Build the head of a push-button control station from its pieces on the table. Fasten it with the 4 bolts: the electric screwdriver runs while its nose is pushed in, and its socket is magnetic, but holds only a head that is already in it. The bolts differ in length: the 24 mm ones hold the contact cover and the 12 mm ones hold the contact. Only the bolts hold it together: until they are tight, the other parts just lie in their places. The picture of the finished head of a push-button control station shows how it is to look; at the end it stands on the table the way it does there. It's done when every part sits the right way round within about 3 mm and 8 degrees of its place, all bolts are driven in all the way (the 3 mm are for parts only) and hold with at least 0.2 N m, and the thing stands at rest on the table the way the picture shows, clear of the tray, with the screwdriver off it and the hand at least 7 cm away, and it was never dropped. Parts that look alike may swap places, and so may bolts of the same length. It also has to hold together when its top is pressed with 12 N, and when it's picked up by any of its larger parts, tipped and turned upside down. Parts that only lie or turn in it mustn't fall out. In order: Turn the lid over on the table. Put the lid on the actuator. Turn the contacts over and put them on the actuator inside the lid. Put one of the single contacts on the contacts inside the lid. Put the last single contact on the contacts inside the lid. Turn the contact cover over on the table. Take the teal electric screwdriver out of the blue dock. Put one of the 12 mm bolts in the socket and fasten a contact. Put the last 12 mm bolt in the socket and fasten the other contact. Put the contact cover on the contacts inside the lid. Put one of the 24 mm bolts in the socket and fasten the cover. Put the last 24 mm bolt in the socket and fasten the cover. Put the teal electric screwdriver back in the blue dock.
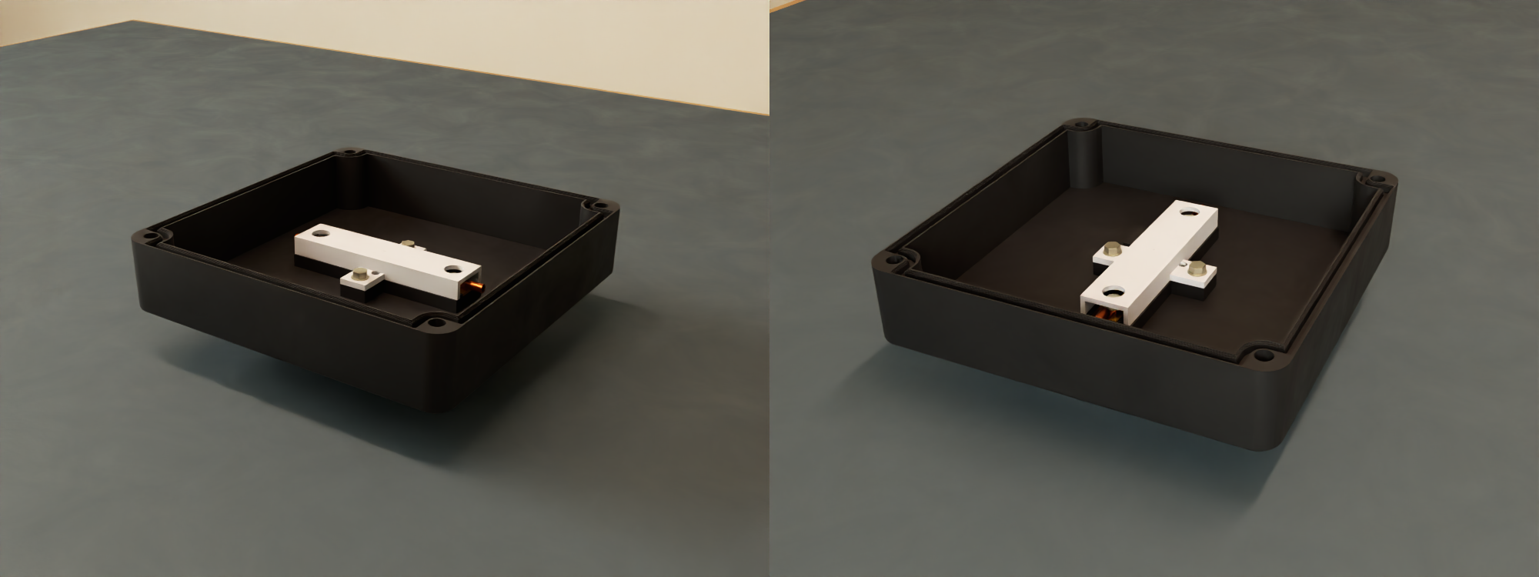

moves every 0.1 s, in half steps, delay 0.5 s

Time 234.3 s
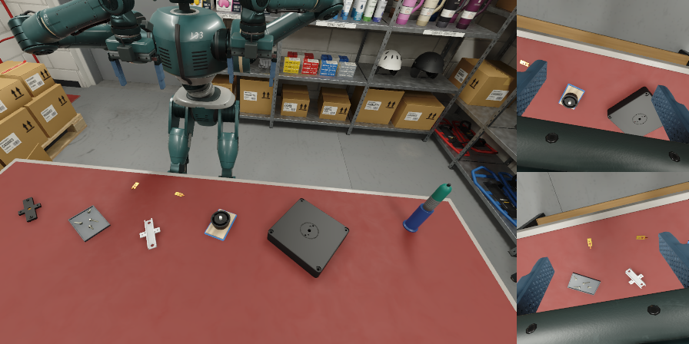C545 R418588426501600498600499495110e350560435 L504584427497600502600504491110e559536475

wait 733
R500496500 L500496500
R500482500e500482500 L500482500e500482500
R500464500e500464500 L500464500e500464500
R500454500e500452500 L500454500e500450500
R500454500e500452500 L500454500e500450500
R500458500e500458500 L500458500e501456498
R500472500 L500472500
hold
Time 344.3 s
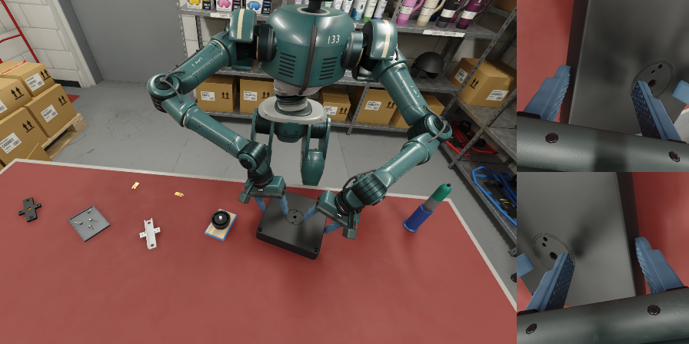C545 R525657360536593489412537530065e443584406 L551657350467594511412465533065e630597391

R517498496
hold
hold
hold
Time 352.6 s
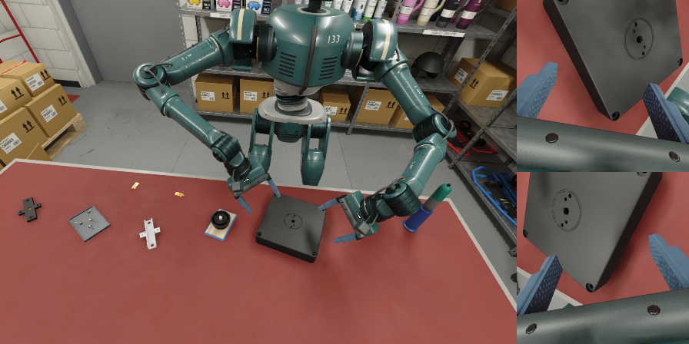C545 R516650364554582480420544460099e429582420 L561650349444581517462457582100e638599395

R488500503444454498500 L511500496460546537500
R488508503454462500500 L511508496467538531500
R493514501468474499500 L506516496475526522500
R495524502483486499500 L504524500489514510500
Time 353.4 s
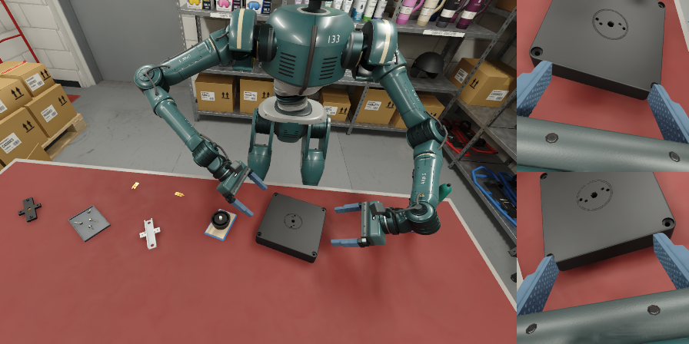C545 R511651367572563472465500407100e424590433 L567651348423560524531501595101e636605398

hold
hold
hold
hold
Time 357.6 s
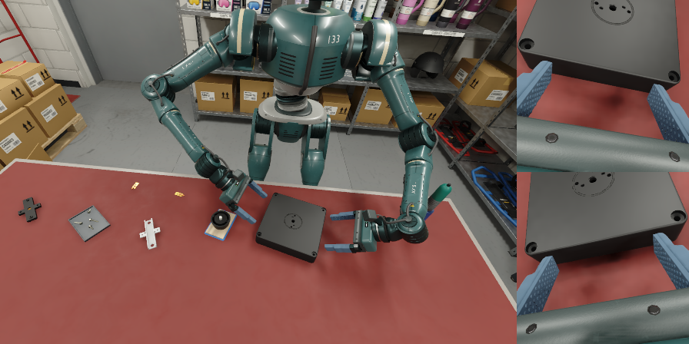C545 R514661367573562472467497406100e428597432 L565661348423559525533503594101e631609398

R508502497 L492502503
R508500497 L489500504
R508498497 L491500505
R510500498 L489500504
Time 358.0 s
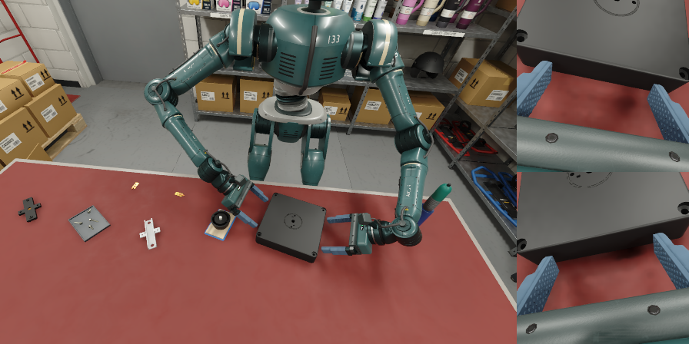C545 R515665366573562472467497406100e429599432 L564665349423559525533503594101e630610398

R514500497500500500500 L485500504
R517500496 L482500505
R518500495
R519498495 L480498506
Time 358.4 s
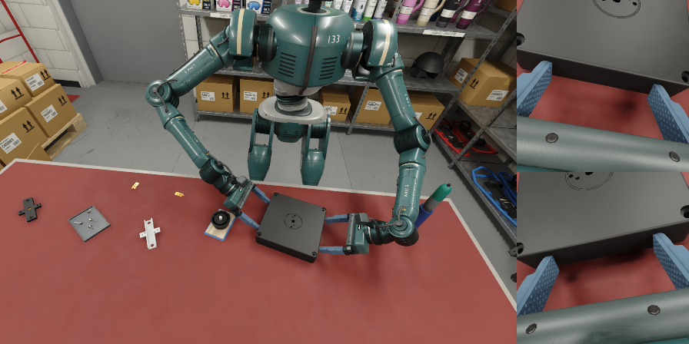C545 R516665365573562471466497406099e430600430 L562665349423559525533503595101e630610399

R519496495 L480496506
R519492495 L480492506
R519488495 L480488506
R519484495 L480486506
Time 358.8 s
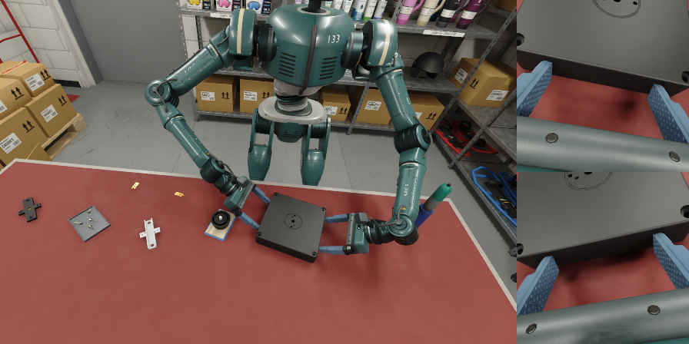C545 R516665365572563472466497406099e430599430 L562665349424560524532503595101e630610399

R518484495 L479486508
R518488495
hold
hold
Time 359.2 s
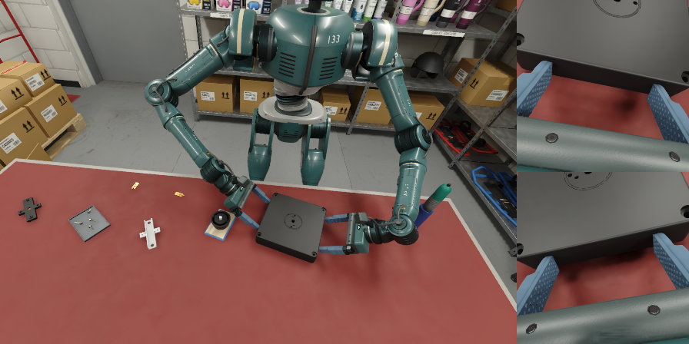C545 R516665365572563472466497406099e430598430 L563665349424560524533503595101e630610399

hold
hold
hold
hold
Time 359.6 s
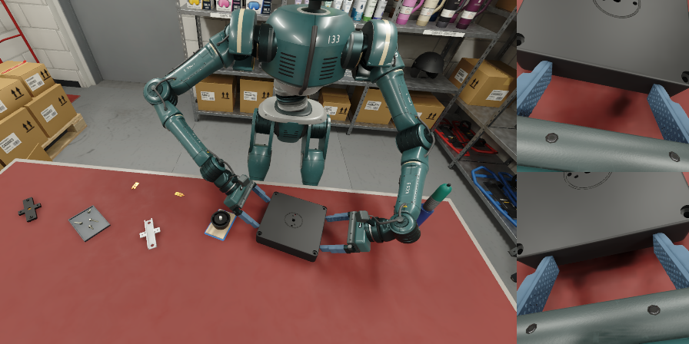C545 R516663365572563472466497406099e429598429 L563663349424560524532503595101e631609399

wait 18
R519492497498500495500 L479494508
R519488497497500492500 L482492507502502505500
R519484497496500489500 L480486506504502511500
R517478496495500487500 L480482506504500515500
R518472495492500483500 L479474508507500518500
R519466495492500479500 L480468506508500521500
R519460495491500474500 L479460508510502526500
R519452497490500472500 L479454508512500527500
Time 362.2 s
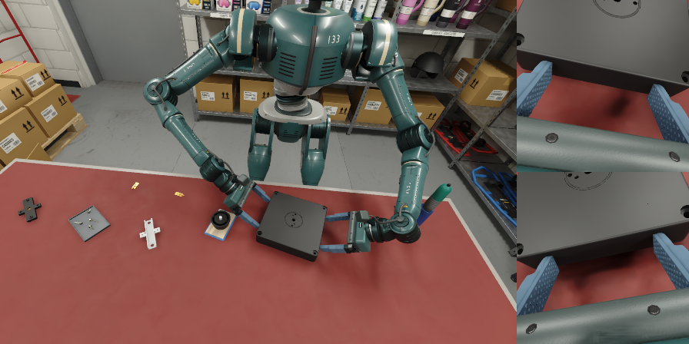C545 R516662365573562472466497406099e429598431 L563663349424560525532503595101e631609398

R519448497491502470500 L478448510514500528500
R517442496496502470500 L479446508517500525500
R518442495501502468500 L479446508523500523500
R518442495504502465500 L477444508525500522500
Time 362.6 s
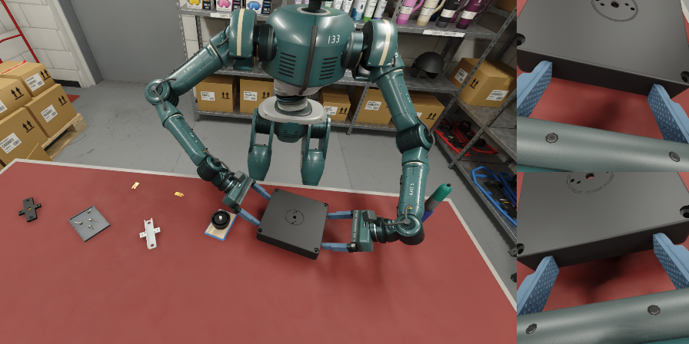C545 R517657365579553470466497406099e429602436 L562658349417550527532502595101e630610399

R519446497507504464500e510518511 L479448508528498521500
R518448499511506464500 L479450508533498519500
R519454497517506466500 L480458506537496514500
R517462496523506466500 L480466506539496510500
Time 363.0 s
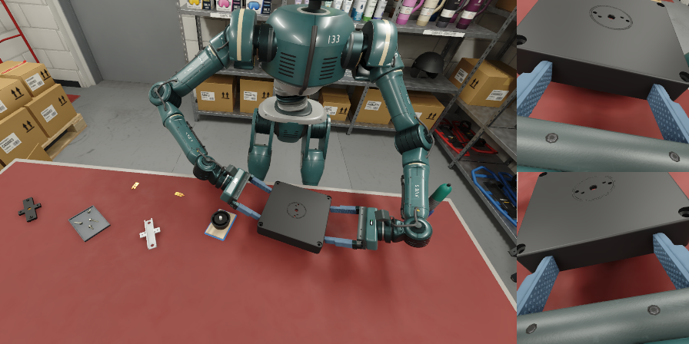C545 R517647365588535468465501406099e429606441 L562647349410532531532498595101e629610398

R517468496526506470500 L480474506540494504500
R517476496532506472500 L480478506542496499500
R517482496535506476500 L482484507542496494500
R517488496539504480500 L482490507542498490500
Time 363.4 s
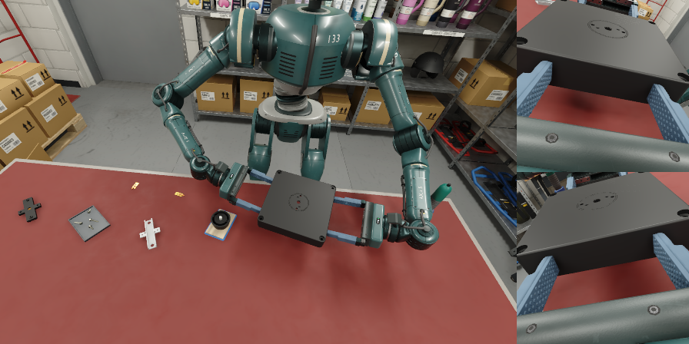C545 R517637365593516467465516408099e430609444 L561637350407513534531481593101e627610398

R517492496539502484500 L482496507541500487500
R517492496539502484500 L481496505541500487500
R517494496539502484500 L482498507539500484500
R517494496539502484500 L482496507539500484500
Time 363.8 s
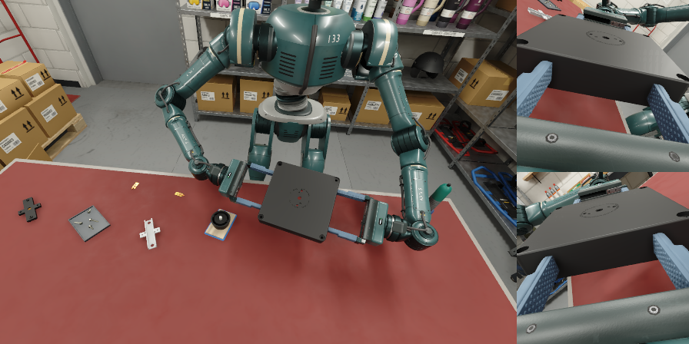C545 R517632364594504466467542415099e430610445 L561631349405502532528456585101e627611398

R517496496539502484500 L482496507539500484500
R517496496539502484500 L480498506539500484500
R515496496539502484500 L480498506539502484500
R515496496539502484500 L480498506539502484500
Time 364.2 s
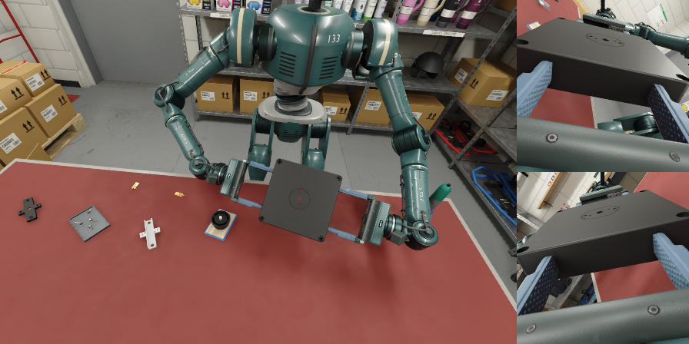C545 R517631364594503466473567431099e429608444 L561630349405501532522431569101e628610398

R517496496539502484500 L482498507539500484500
R517496496539502486500 L482498507539500486500
R517494496539500486500 L482498507539502486500
R516494498539500484500 L480498506541502485500
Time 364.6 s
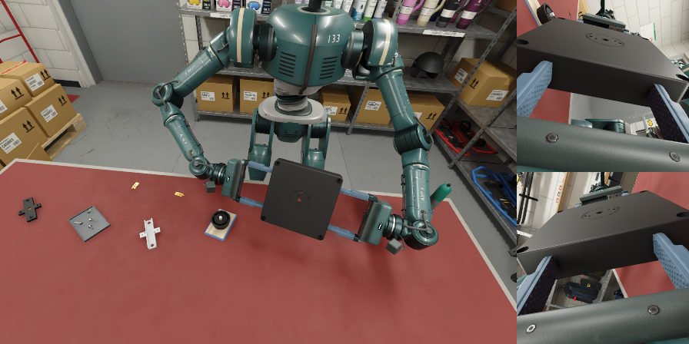C545 R517631364594502467482587454099e429607443 L561630348405503532513412546101e629609398

R518494499539500484500 L482498507541502485500
R518494499539500484500 L482496507539502484500
R516494498539500484500 L482496507539502484500
R516494498539500484500 L481496509539502484500
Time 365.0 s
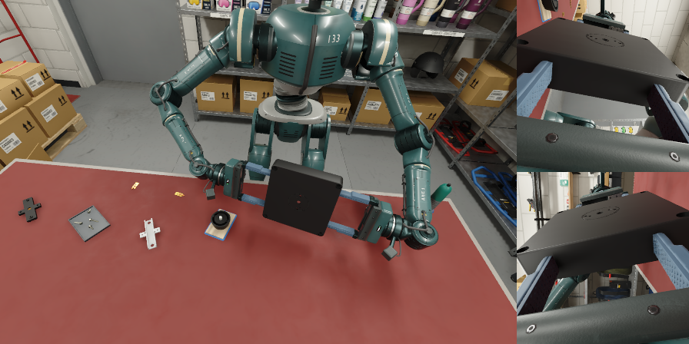C545 R517631363594502467491598480099e428605442 L560630348405503533503402519101e629609398

R517494496539500484500 L481498509539502484500
R517496496539500486500e499488482 L482498507539502484500
R517494496539500486500 L482498507539502484500
R518494499539500484500 L481498509539502484500
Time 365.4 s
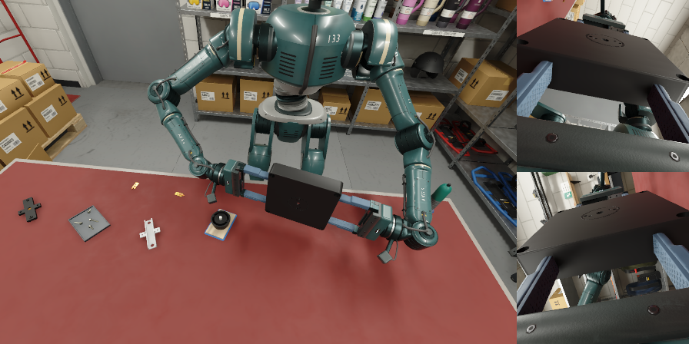C545 R517631363595501468502600509099e427603440 L560630347406504534492401490101e629608397

R518494499539500484500 L481498509539502484500
R517494496539500484500 L482496507541502485500
R517494496539500484500 L482496507539502486500
R517494496539500484500 L482498507539502486500
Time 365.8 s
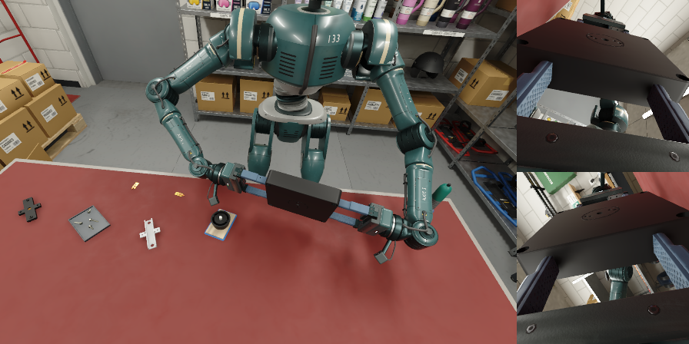C545 R516631362594500467512592537099e426600439 L560630346406504535482409463101e630607397

R516494498538500484500 L481498509539502486500
R516496498539500484500 L479498508539502484500
R517500496541502487500 L480502506540500483500
R517504496542502490500 L482508507539498480500
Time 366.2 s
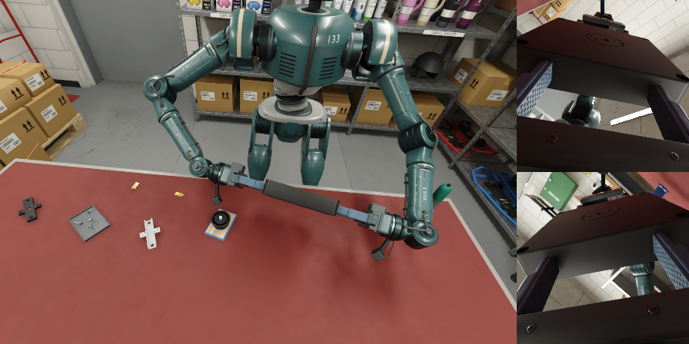C545 R516632362594500467521576561099e426599437 L560630346407504536473426438101e631607397

R517510496540504493500 L482516507534498478500
R517518496539504500500 L482524507529498473500
R515526496537506505500 L483532508524496469500
R516532498535504509500 L483540510521498468500
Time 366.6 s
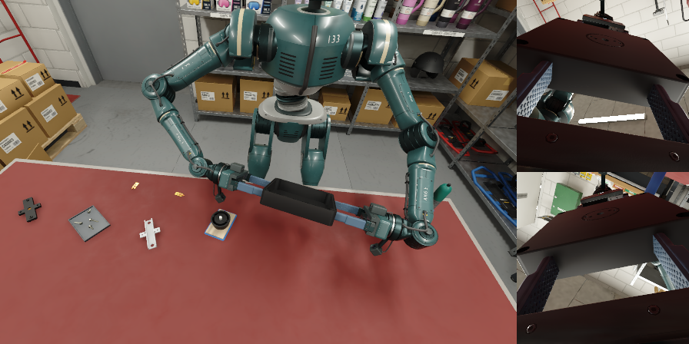C545 R516632362594500467528553580099e425597436 L559631345407504536467449420101e632606396

R516540498532504512500 L483546510516498468500
R517546496530504515500 L485552509512500468500
R517548496525502517500 L486552507506500470500
R516550498522502520500 L484554506504502471500
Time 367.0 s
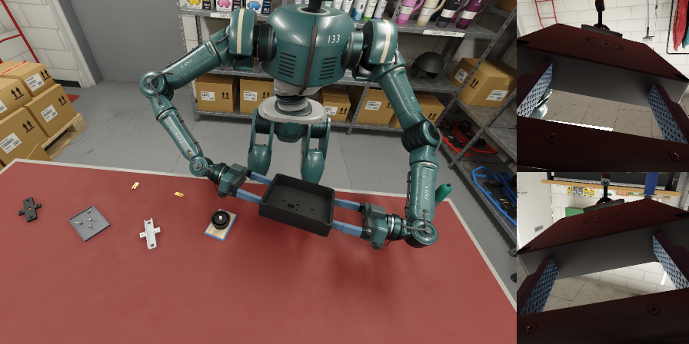C545 R516637362593509465532527591099e425593434 L560636345407512535463476410101e634604397

R516550498517502521500 L483554508500502474500
R514546497513500521500 L483550508496502474500e489492491
R513540495510500522500 L482544507492502477500
R513534495508500521500 L482538507494502480500
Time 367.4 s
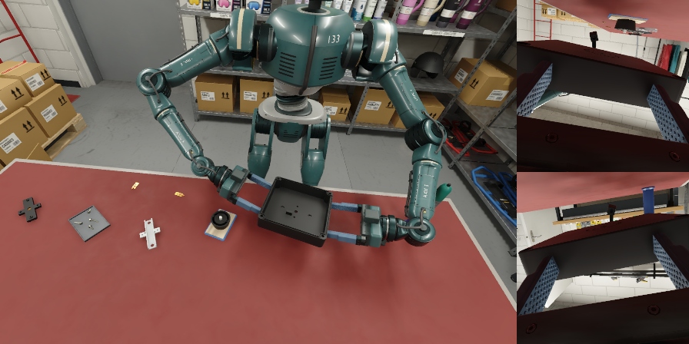C545 R516647362590527467532509594099e426589429 L560647345411530534462494407101e634603395

R513528495507500518500 L482532507495502482500
R515522496505500513500 L482522507495502487500
R517514496502500510500 L481514509497502492500
R517506496502502505500 L481508509498502495500
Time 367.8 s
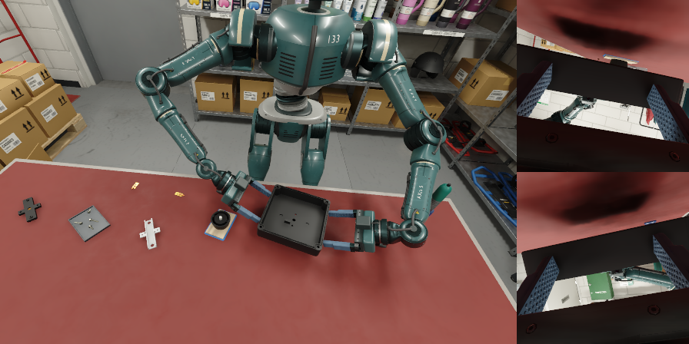C545 R515658363584545470532503595099e429585421 L561659345419548533462501407101e632601394

R517500496 L479502508
L479498508
R515496496499500497500
hold
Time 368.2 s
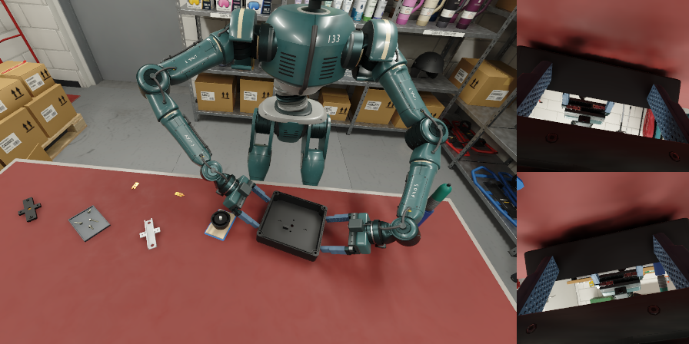C545 R515665363578557473532502595099e433581415 L561665344426560531463502407101e632600393

hold
hold
hold
hold
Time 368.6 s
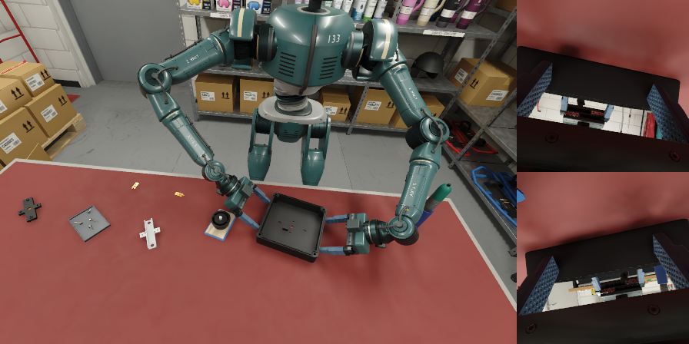C545 R515666363576560473532502595099e433580415 L561666344428562530463502407101e632600393

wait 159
L481498509
R512494498 L486498507
R506496501 L491498505
R499496502 L497496501
R492494503 L504492500
R487486505 L511486496
R483476508 L518476493
R481460509 L520458494
R482456507498494506500 L524450495494506499500
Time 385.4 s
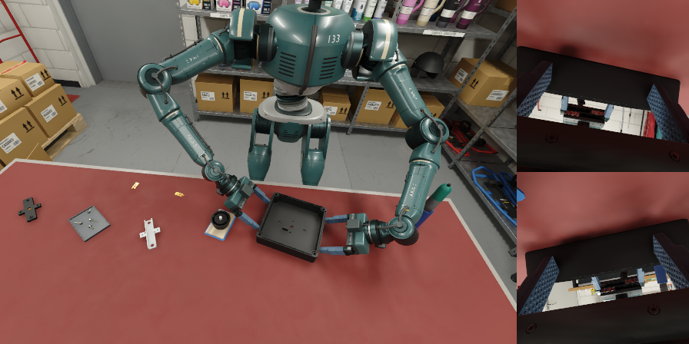C545 R515666363576559473532502595099e433580415 L561666345427561531462502407101e632600393

R491466505489484519500 L526452500478520499500
R502480501482474531500 L529458508461534500500
R508492497480468537500 L535462515447546501500
R508498497480468535487 L540460519441554501500
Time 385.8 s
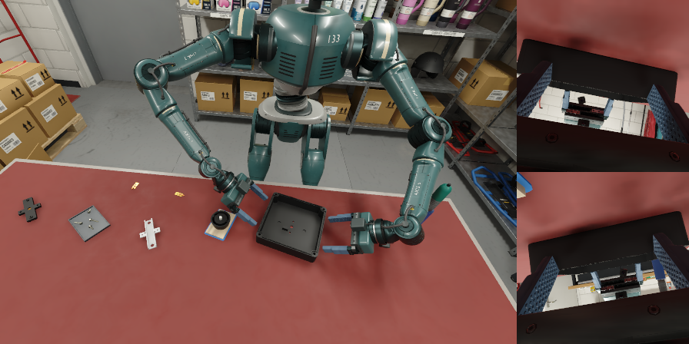C545 R511661364576558473532502595100e430576418 L564661344427561531462502408101e635597393

R506500496485474529500 L541462520439560500500
R505500498489478521475e533470475 L540462519442562499500
R503500497492480518500e522482485 L540460519444566498500
R503500499492480518479e518486488 L540460519447566497500
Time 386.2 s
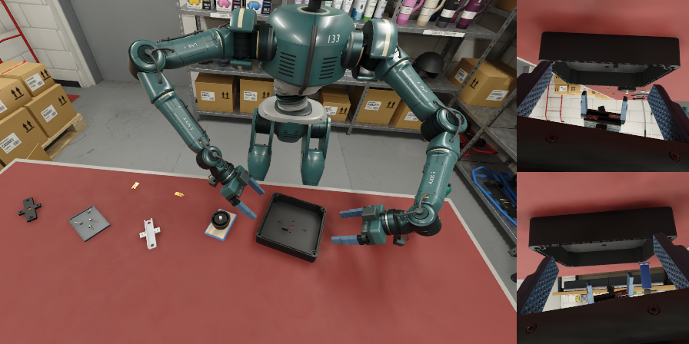C545 R511655365568569478514517597100e435562411 L570651345434569530443480420101e643591395

R503500497491478520500e523484486 L540458519449568497500
R506498496492478518480e523482486 L540456519451570496500
R503500497492480518500e525484487 L540458519455572493500
R503500499492480518481 L540458518457574492500e525468517
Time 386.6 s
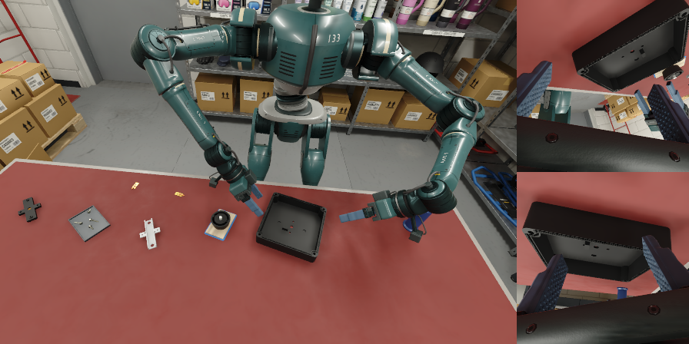C545 R513655364559579482493527596072e442554405 L578642350447581524417455467101e652584399

R504500500494478519500e526484485 L542458518462576492500
R507498499494474519500 L542456518466578492500
R508500497493466525500e526496485 L542458518467580490500
R508500497493456532500e522508485 L540462518470580489500
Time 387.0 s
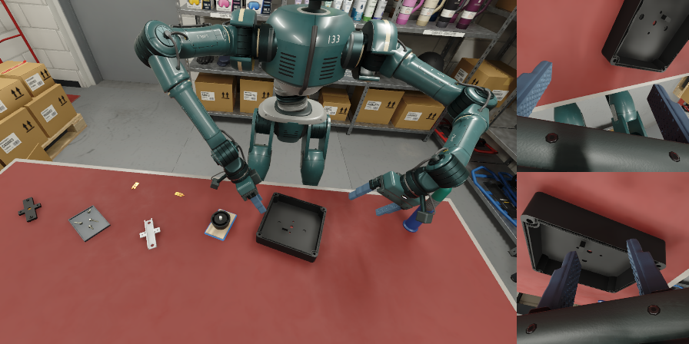C545 R514655363550585485475531592043e447551402 L586633356460590516414457529101e659578403

R509496495494446539500e517522486 L541458516471580487500
R509496495496440540500e520532485 L541458516475580487500
R509498495500436539500e526540481 L540460518480580485500
R509496495502440536500e533534479 L539460515483578484500
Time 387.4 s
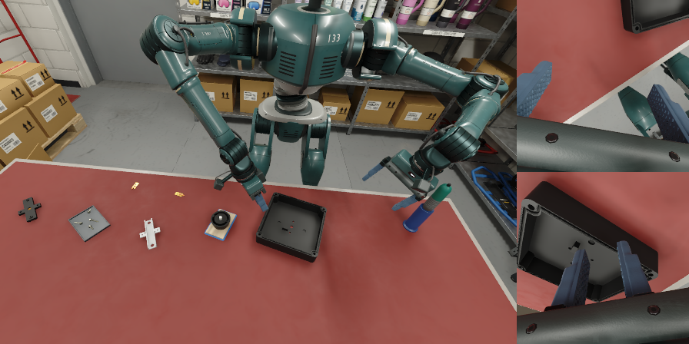C545 R515655363539591490453530583030e453548399 L595625361474596510443476579101e663571407

R506504496503452528500 L534462513486572483500
R504518500505468519500 L529472513490558487500
R503524499502484510500e520520489 L518478508493540491500
R501524503 L510488507496524494500e504494506
